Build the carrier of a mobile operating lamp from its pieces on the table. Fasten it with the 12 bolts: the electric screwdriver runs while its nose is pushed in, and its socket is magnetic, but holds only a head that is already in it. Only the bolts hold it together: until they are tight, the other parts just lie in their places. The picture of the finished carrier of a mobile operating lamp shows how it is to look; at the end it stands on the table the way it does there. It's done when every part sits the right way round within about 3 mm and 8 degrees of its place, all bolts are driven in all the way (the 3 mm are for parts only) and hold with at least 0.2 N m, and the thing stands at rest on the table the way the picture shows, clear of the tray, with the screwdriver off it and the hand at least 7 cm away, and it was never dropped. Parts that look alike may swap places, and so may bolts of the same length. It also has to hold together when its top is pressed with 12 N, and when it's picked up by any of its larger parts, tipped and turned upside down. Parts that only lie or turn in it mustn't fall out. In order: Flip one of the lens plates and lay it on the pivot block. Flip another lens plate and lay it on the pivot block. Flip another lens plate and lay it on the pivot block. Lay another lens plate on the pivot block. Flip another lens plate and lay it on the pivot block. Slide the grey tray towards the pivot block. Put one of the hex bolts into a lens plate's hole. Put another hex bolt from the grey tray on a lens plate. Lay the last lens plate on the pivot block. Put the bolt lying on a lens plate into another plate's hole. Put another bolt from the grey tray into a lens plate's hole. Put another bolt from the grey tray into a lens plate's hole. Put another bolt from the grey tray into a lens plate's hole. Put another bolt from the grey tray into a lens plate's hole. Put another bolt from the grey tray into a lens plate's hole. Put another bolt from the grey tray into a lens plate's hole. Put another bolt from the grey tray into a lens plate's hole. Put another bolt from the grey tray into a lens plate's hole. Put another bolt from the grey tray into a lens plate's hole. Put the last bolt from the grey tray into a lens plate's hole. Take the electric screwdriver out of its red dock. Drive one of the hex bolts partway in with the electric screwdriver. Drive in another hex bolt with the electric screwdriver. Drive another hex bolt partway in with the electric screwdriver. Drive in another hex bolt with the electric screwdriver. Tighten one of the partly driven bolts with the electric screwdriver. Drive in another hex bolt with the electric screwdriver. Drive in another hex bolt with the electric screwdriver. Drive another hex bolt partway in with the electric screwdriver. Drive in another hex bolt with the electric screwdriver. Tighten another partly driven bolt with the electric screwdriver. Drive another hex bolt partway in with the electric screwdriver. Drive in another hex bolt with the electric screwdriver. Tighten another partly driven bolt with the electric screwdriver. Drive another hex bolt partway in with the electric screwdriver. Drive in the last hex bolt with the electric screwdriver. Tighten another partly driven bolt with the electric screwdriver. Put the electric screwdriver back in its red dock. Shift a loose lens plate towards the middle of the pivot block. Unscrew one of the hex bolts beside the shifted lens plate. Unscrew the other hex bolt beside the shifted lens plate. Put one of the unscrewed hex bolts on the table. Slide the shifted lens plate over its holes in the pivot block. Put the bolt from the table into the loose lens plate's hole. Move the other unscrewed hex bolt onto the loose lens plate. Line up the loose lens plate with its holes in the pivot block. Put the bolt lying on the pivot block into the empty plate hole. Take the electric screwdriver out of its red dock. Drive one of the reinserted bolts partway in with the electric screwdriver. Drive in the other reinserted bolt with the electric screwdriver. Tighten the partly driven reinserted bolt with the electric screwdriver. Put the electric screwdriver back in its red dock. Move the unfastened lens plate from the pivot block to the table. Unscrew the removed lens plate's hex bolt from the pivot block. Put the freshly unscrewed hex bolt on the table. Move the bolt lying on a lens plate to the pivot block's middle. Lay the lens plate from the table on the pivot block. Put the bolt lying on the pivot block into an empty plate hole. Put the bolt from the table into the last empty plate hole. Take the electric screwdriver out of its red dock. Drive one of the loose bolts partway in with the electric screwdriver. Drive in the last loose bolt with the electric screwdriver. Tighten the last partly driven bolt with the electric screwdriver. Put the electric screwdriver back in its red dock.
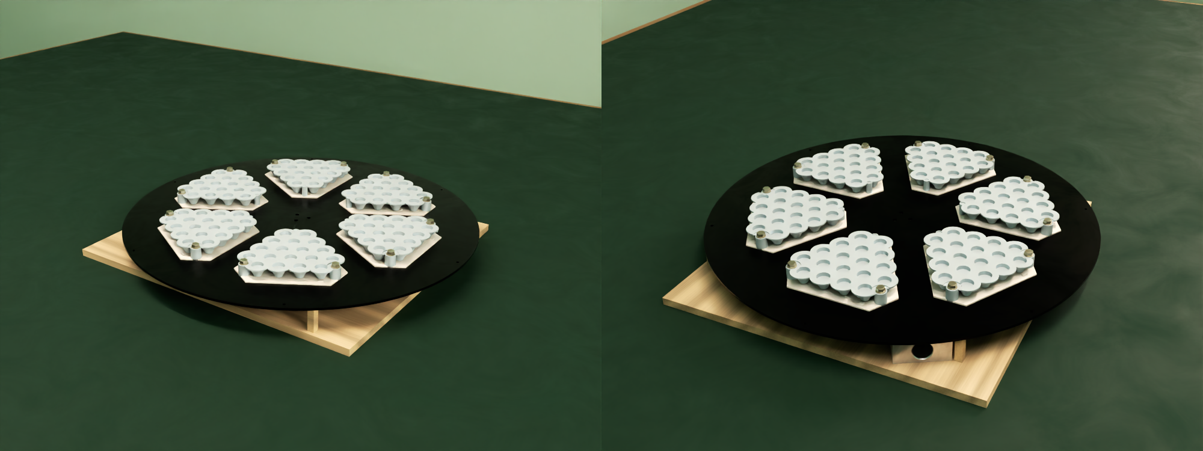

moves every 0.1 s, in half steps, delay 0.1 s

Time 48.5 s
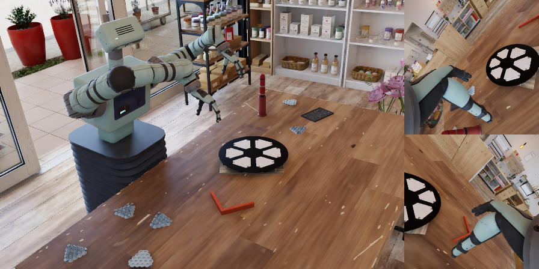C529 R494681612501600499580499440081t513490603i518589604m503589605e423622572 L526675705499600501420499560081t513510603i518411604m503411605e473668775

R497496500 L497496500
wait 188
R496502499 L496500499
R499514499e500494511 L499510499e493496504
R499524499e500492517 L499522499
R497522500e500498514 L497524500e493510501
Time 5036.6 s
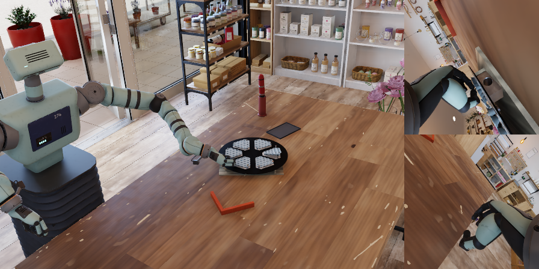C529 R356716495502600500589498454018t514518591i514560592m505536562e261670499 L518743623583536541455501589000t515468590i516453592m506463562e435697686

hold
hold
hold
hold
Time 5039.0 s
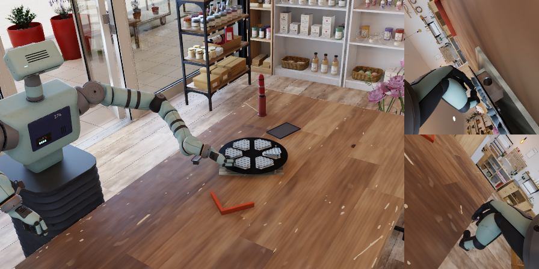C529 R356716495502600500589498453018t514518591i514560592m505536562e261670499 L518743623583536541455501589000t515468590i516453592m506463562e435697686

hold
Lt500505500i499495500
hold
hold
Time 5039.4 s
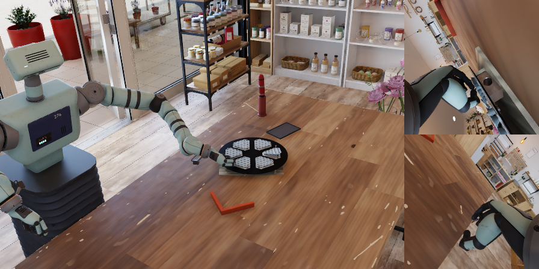C529 R356716495502600500589498454018t514518591i514560592m505536562e261670499 L518743623583536541455501589001t515470590i516451592m506463562e435697686

hold
L496496501
L494494500
L493490499
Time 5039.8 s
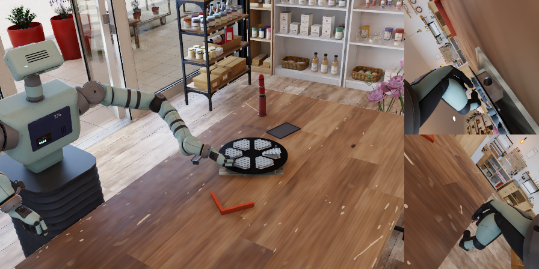C529 R356716495502600500589498454018t514518591i514560592m505536562e261670499 L518742623583536541455501589005t515473590i515448592m506463562e435697686

L489480497
L486468497
L483454497
L484448498e507470510
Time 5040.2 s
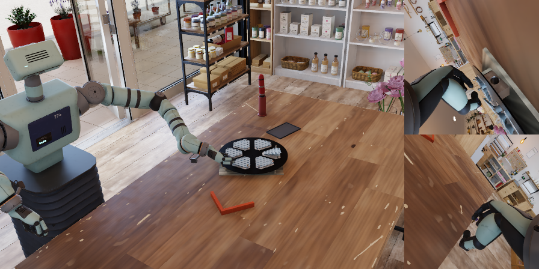C529 R356716495502600500589498454018t514518591i514560592m505536562e261670499 L515738622583536541455501589005t515473590i515448592m506463562e435693688

L489454497
L493464496
hold
hold
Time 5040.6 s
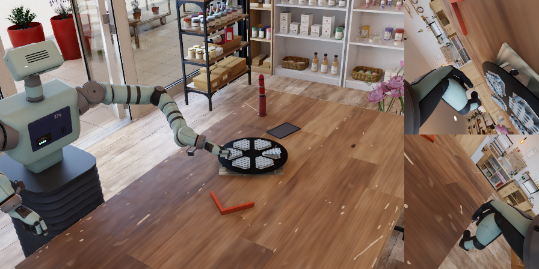C529 R356716495502600500589498453018t514518591i514560592m505536562e261670499 L513729622584536541455501589005t515473590i515448592m506463562e436689690

hold
L499496501
hold
hold
hold
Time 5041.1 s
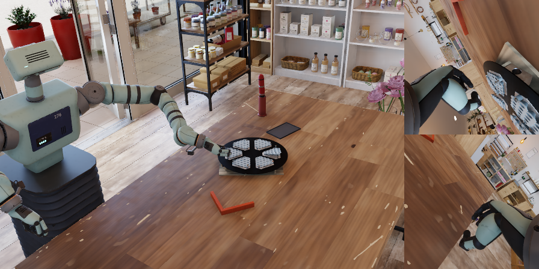C529 R356716495502600500589498454018t514518591i514560592m505536562e261670499 L513729622583536541455501589005t515473590i515448592m506463562e436689690

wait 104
Lt500500501i500499501m500500501
Lt500506508i499491509m499500510
Lt500517514i499478514m498488530
Lt499531513i501468511m498469540
Lt500530506i501474503m498451532
Lt498521500i504485499m500462516
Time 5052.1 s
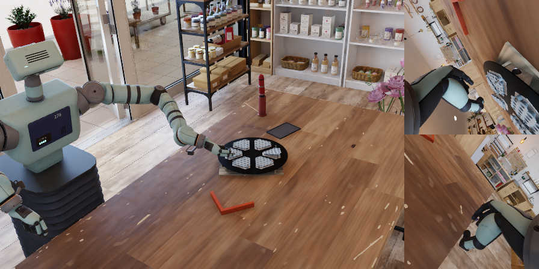C529 R356716495502600500589498453018t514518591i514560592m505536562e261670499 L513729622583536541455501589049t514495605i514420606m503447598e436689690

Lt499510498i503495499m500476502
Lm500488499
Lm500493499
hold
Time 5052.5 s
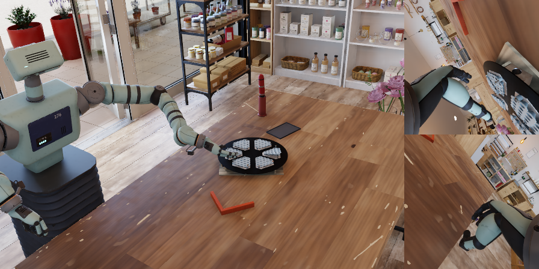C529 R356716495502600500589498453018t514518591i514560592m505536562e261670499 L513729622583536541455501589081t513510604i518412605m503413605e436689690

hold
L497494500497500500500
L497490500493498501500
L494484500484496504500
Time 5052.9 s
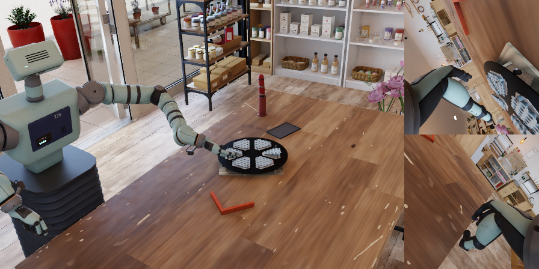C529 R356716495502600500589498454018t514518591i514560592m505536562e261670499 L513728621583538541455503589081t513510603i518413605m503411605e436689690

L492476500474496508500
L492470500469496511500
L491470503467494510500
L490472501465494510500
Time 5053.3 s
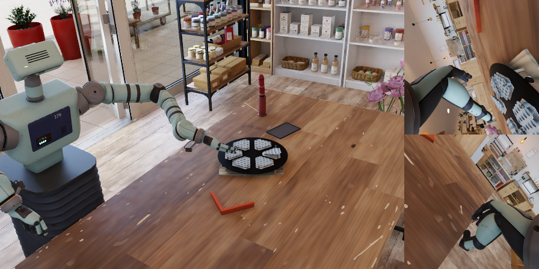C529 R356716495502600500589498454018t514518591i514560592m505536562e261670499 L511723621578552534451519585081t513510603i518413605m503411605e435687693

L490472501465494510500
L489472503466494511500
L491468503465494510500
L491470503466494508500e494486514
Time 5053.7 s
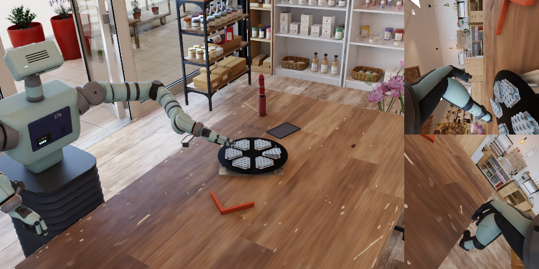C529 R356716495502600500589498454018t514518591i514560592m505536562e261670499 L510718622572566521445537575081t513510603i518413605m503411605e433685697

L490472504467494510500
L489472506466494511500
L489470506465494510500
L489470506465494510500
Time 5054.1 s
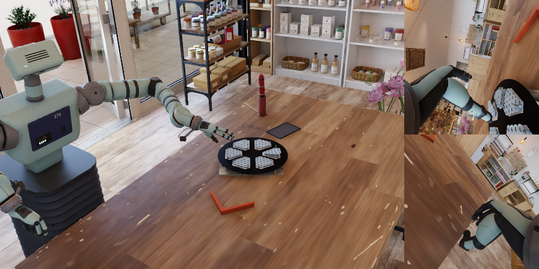C529 R356716495502600500589498454018t514518591i514560592m505536562e261670499 L507712622566575506438550560081t513510603i518413605m503411605e431682701

L489472506465494510500
L489474503466496511500
L490474504467494510500
L490472504466494508500
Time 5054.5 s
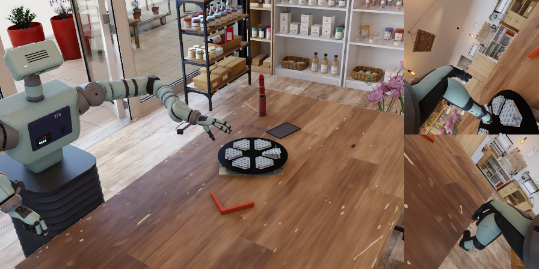C529 R356716495502600500589498454018t514518591i514560592m505536562e261670499 L505707623560579488431559543081t513510603i518413605m503411605e429682705

L489472503465494510500
L487474504465494510500
L489472503465494510500e491506511
L489472503466494511500
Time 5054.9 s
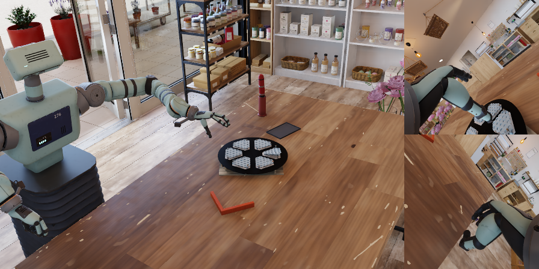C529 R356716495502600500589498454018t514518591i514560592m505536562e261670499 L503701624555577469425563522081t513510603i518413605m503411605e426683708

L491474503467494510500
L491474503466494508500
L489476503465494510500
L489476503465494510500
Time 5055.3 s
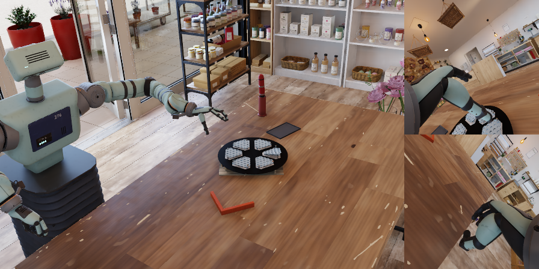C529 R356716495502600500589498454018t514518591i514560592m505536562e261670499 L501696624551571451420560502081t513510603i518413605m503411605e424687710

L489478503465494510500
L489478503466494511500
L490476501467494510500
L489476500466494508500e490534493
